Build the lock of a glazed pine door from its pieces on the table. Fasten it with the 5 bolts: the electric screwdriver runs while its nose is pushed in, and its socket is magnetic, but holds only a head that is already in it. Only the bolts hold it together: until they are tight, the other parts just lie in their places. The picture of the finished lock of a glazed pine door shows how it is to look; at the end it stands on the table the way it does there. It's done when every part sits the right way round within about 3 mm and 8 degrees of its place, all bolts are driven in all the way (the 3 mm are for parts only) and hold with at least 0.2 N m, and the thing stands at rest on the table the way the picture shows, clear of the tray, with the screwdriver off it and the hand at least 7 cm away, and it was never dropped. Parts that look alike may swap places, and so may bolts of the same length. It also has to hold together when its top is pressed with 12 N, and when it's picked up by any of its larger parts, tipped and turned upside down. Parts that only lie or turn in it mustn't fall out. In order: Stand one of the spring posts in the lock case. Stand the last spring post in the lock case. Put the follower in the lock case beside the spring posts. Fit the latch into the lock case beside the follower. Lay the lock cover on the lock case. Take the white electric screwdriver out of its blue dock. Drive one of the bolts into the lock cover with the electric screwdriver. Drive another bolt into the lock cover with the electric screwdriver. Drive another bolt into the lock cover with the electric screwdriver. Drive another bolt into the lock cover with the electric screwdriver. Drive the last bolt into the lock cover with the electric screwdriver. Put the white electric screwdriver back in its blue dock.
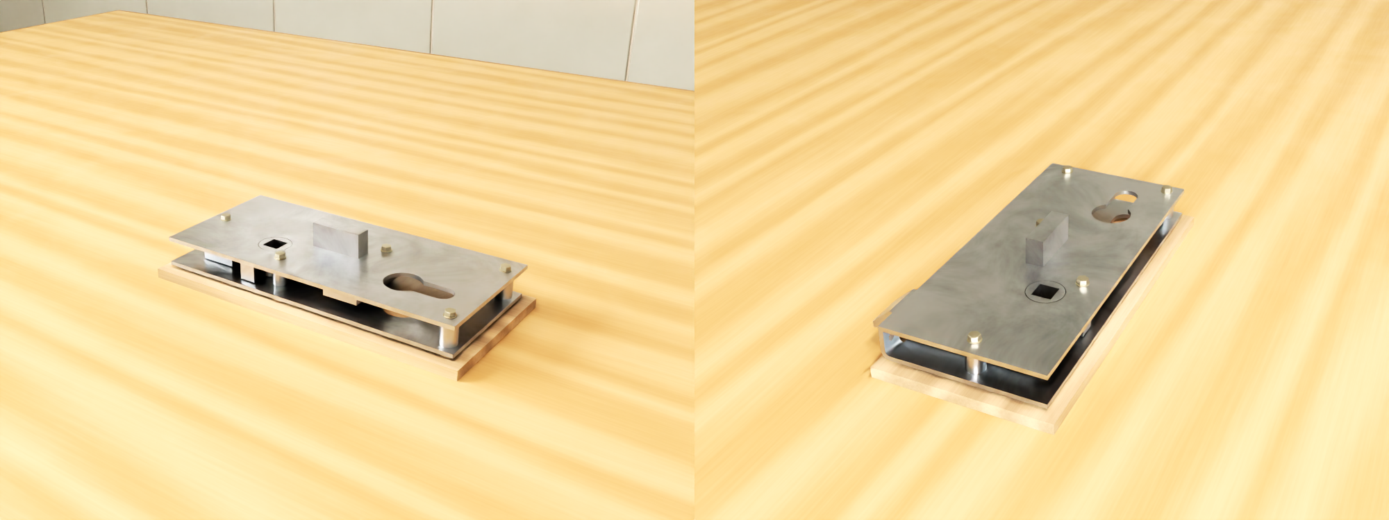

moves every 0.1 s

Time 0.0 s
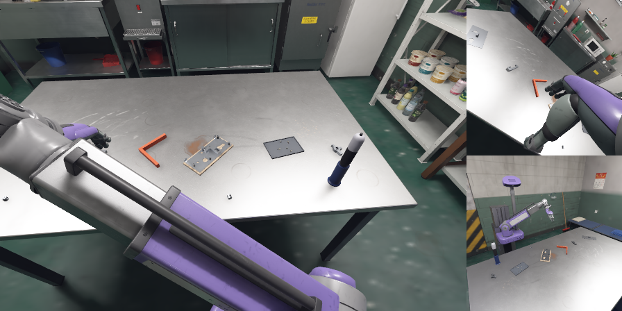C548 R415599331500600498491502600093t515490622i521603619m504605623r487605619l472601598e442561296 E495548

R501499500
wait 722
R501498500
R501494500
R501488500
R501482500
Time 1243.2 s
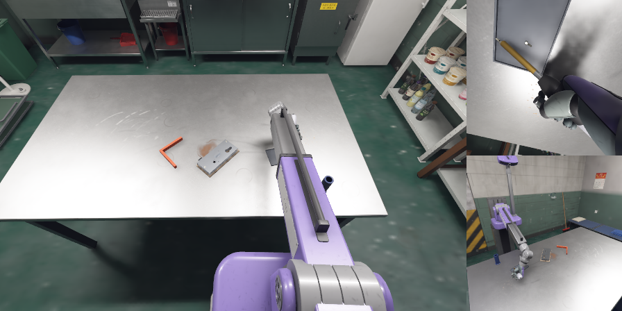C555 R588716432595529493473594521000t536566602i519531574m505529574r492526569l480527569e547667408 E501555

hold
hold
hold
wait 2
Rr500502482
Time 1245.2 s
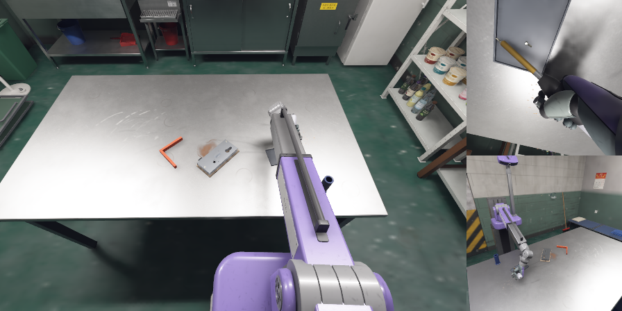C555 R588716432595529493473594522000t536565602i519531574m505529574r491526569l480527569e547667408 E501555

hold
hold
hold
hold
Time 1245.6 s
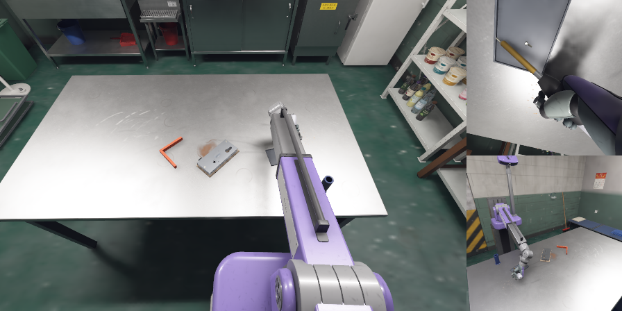C555 R588716432595529493473594522000t536566602i519532574m505529574r491526569l480527569e547667408 E501555

Rm500501499
Rr501502482
Ri501498491
hold
hold
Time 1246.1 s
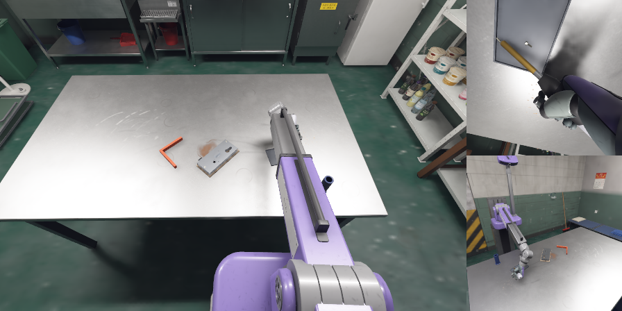C555 R588716432595529493473594522000t536565602i519531574m505529574r492526569l480527569e547667408 E501555

hold
Rm500500499
hold
Rm500499499r500502483
hold
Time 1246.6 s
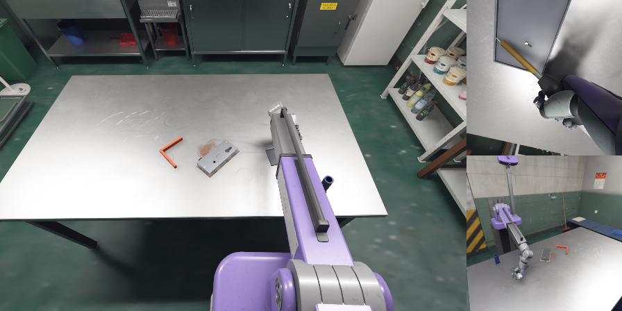C555 R588716432595529493473594522000t536565602i519531574m505529574r492526569l480527569e547667408 E501555

hold
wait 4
Ri501499491r499502482
hold
hold
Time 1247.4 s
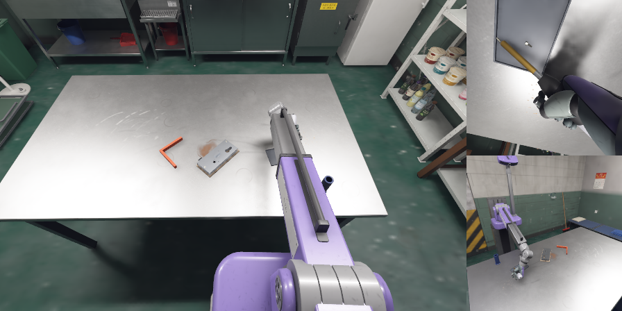C555 R588716432595529493473594522000t536565602i519531574m505529574r491526569l480527569e547667408 E501555

Rm501500500
hold
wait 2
Rm499500500r500502483
hold
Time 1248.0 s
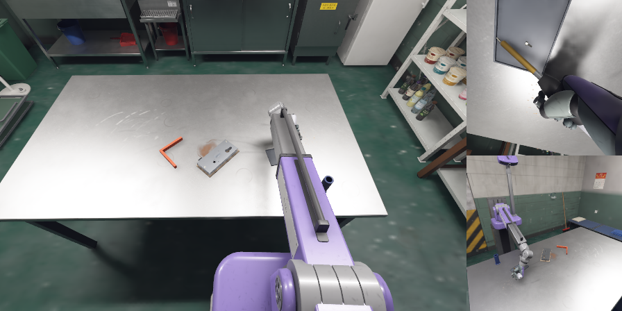C555 R588716432595529493473594522000t536565602i519531574m506529574r491526569l480527569e547667408 E501555

hold
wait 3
Rl504500481
hold
Rr501502482
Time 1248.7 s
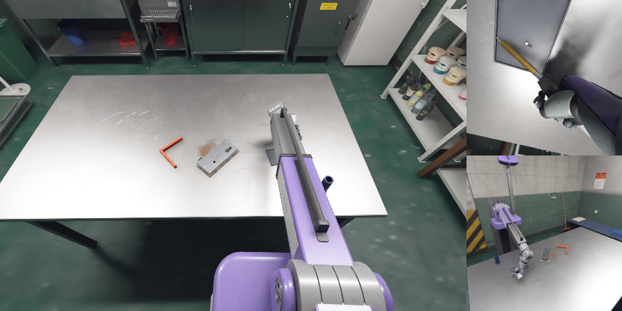C555 R588716432595529493473594522000t536565602i519531574m505529574r492526569l480527569e547667408 E501555

Rl503500481
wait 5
Rr500502482
Ri502499491l502500481
Rm501501499
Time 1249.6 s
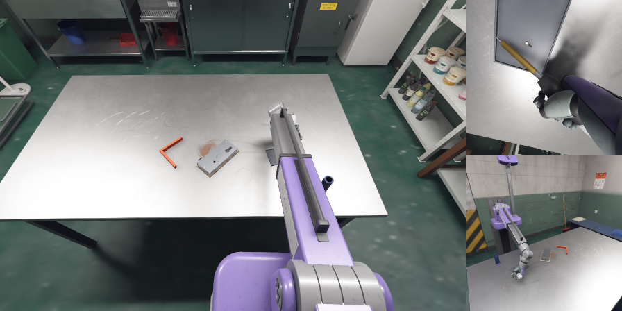C555 R588716432595529493473594522000t536565602i519531574m505529574r492526569l480527569e547667408 E501555

R500499498
Ri501499491
Rl503500481
Rr499502483
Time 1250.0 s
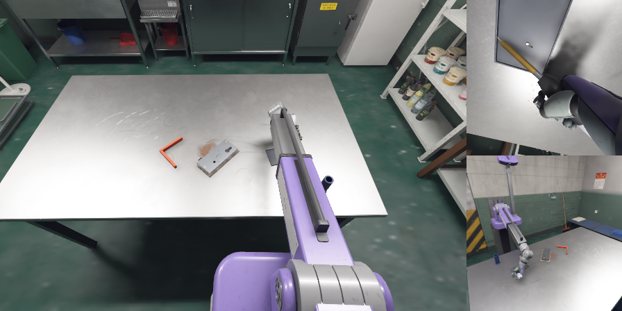C555 R588716431595529493473594522000t536565602i519531574m506529574r492526569l480527569e547667408 E501555

Rm500499500
hold
hold
Rm499500499
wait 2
Ri500499491
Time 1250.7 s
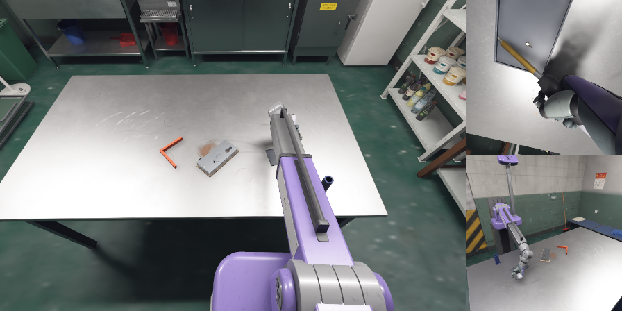C555 R588716431595529493473594521000t536565602i519531574m505529574r491526569l480527569e547667408 E501555

hold
Rr500502482
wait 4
Ri501499491
Rt498504498
Rm501500500
hold
hold
Rt498505497
hold
Rr501502482
hold
hold
Rm499500499
hold
hold
Rr500502482
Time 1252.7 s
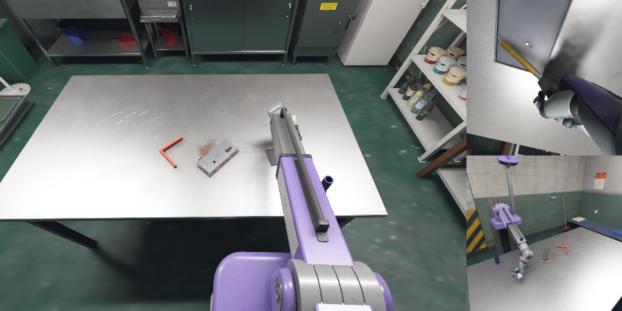C555 R588716431595529493473594521000t536565602i519531573m505529574r492526569l480527569e547667408 E501555

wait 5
Rr499502483
Rm501499500
hold
hold
hold
hold
Rm500500499
Rm500501499
Rt498506497r500502482
hold
R501498498
Rm499500500
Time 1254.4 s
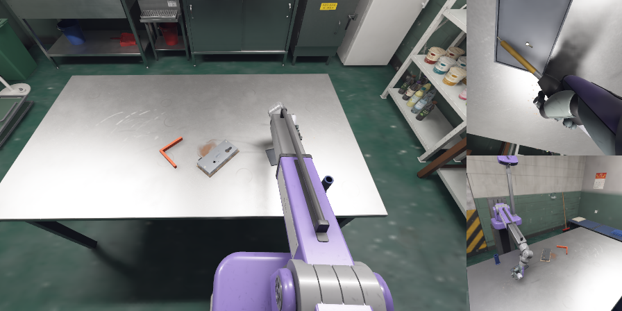C555 R588716431595529493473594521000t536565602i519531573m506529574r492526569l480527569e547667408 E501555

R501497498
hold
R501497499
R501497500
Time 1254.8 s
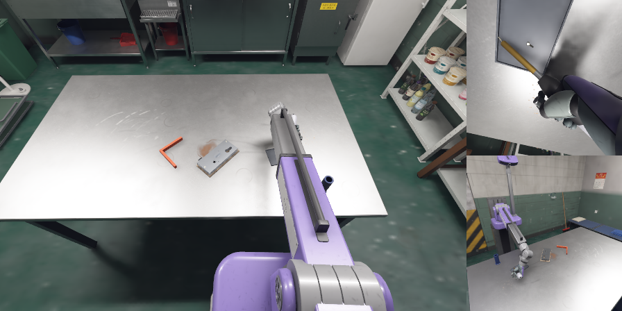C555 R588716431595529493473594522000t536565602i519531574m505529574r492526569l480527569e547667407 E501555

R501496502
R500495503
R500495504m501500500
R500496504r501502483
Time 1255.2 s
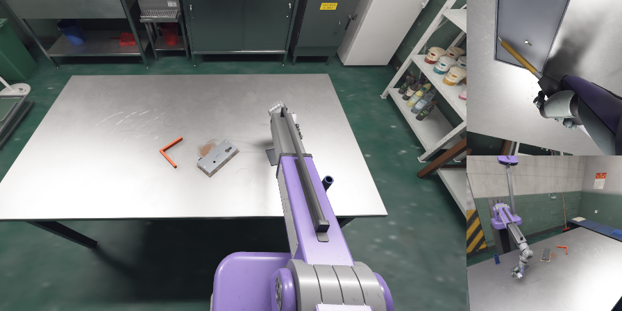C555 R588715432595529493473594522000t536565602i519531574m505529574r492526569l480527569e547666408 E501555

R501497503
hold
R500498500m500500499
Rt498505496
Rr500502482
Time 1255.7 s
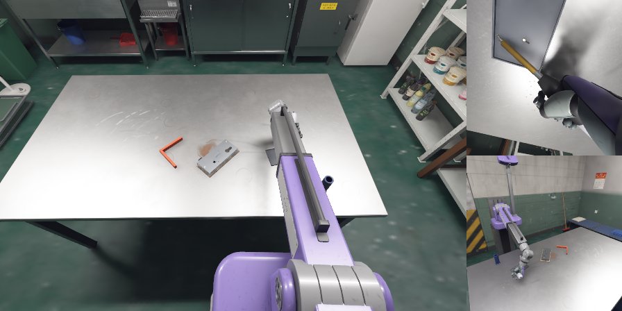C555 R588714433596529493473594522000t536566601i519531574m506529574r492526569l480527569e547666409 E501555

hold
hold
hold
Rt498504498
hold
Rm499500500r499502483
hold
hold
Rt498504498
hold
hold
hold
Rm501500499
hold
Rr500502482
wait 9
Rr501502483
hold
Ri502499491
Rm499500500
hold
Ri501499491r500502482
hold
hold
hold
Rm501499499
Rr499502483
hold
hold
Ri500499491
hold
Rm500501500
hold
hold
hold
Rr500502482
hold
Ri501499491
hold
hold
hold
hold
hold
hold
Rm499500499
Rr501502483
hold
hold
hold
hold
Rm501499499
Rr500502482
hold
hold
hold
hold
Rr499502483
hold
Rm500501500
hold
hold
hold
hold
hold
Rr500502482
hold
hold
hold
Rm500499499
hold
hold
hold
hold
hold
hold
hold
Rm499500500r501502483
hold
hold
Rm500501500
hold
hold
Rm501500499r500502482
hold
hold
hold
hold
Rr499502483
hold
hold
hold
Rt497504498
Rm500499499
hold
hold
Rr500502482
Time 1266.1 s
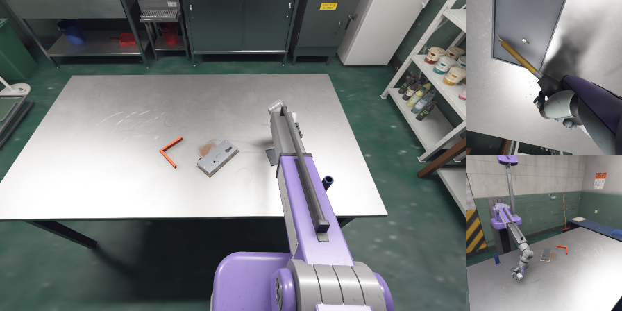C555 R588714433596529493473594522000t536565602i519531574m506528574r492526569l480527569e547666409 E501555

hold
hold
Ri502498491
hold
Rt498505498
hold
Rm499500500
Rt498505497i501499490
hold
Rr501502483
hold
Rm501500500
hold
hold
Rr500502482
Ri500499490
Rm500501499
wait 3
Rt498505496r499502483
hold
hold
Rm500499500
Rt499505498i501499491
hold
Rl503500482
hold
Rt498505497r500502482
hold
R501498499
R501495500m500500499
R501492501
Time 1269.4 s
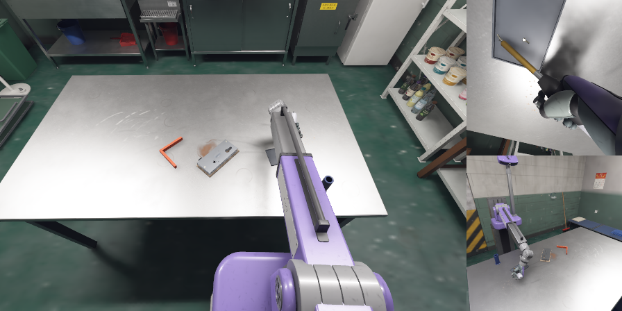C555 R589714433596529493473594522000t537565602i519532573m506529574r492526569l480527569e547665409 E501555

R500487500500502501500
R501485498500504501500
R501483496500508501500
R502485494501511501500
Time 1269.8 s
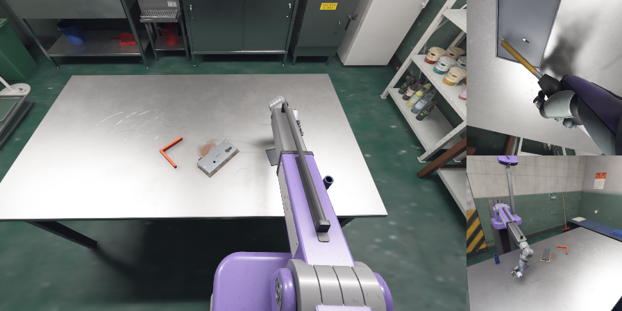C555 R589710433595529489474594523000t537565602i519532573m506529574r492526569l480527569e548661411 E501555

R502488491501515500500i501498491
R501491488500518500500
R500493487500519500500r501502483
R498494487500520501500
